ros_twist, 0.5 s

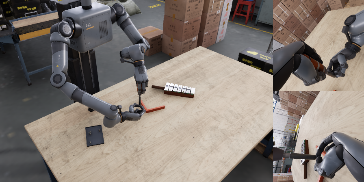R 549 -75 92, -32 94 8, 82 32 -47, 0, tips 18 39 107, 24 52 109, 6 44 66, -13 41 59. L 553 -81 217, -1 2 -100, -85 53 2, 21, tips 17 -25 123, 25 -63 124, 6 -63 125, -14 -43 56. Base. Camera 1246 -891 991, -53 60 -59, 75 66 -1

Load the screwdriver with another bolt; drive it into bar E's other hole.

right_twist: {linear: {x: 0.000, y: 0.000, z: 0.000}, angular: {x: 0.00, y: 0.00, z: 0.00}}
right_gripper: {position: 0.000}
right_thumb: {thumb_x: 0.000, thumb_y: 0.000, thumb_z: 0.000}
right_index: {index_x: 0.000, index_y: 0.000, index_z: 0.000}
right_middle: {middle_x: 0.000, middle_y: 0.000, middle_z: 0.000}
right_ring: {ring_x: 0.000, ring_y: 0.000, ring_z: 0.000}
left_twist: {linear: {x: -0.004, y: -0.003, z: -0.005}, angular: {x: 0.00, y: 0.00, z: -0.28}}
left_gripper: {position: 0.007}
left_thumb: {thumb_x: 0.000, thumb_y: 0.000, thumb_z: 0.000}
left_index: {index_x: 0.000, index_y: 0.000, index_z: 0.000}
left_middle: {middle_x: 0.000, middle_y: 0.000, middle_z: 0.000}
left_ring: {ring_x: 0.000, ring_y: 0.000, ring_z: 0.000}
cmd_vel: {linear: {x: 0.000, y: 0.000}, angular: {z: 0.000}}
